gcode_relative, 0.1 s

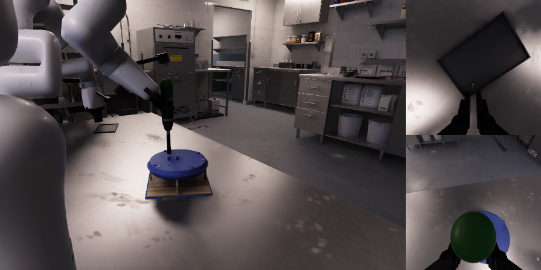R 386 28 218, 70 -14 -70, -20 -98 0, 33. L 344 720 49, 10 -14 -99, -84 -54 0, 10. Camera 101 -587 343, 54 79 -30, 83 -56 1

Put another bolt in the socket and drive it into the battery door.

T1 G91 G1 X0.0 Y0.0 Z2.2 A-0.1 B0.0 C0.3 S0.0
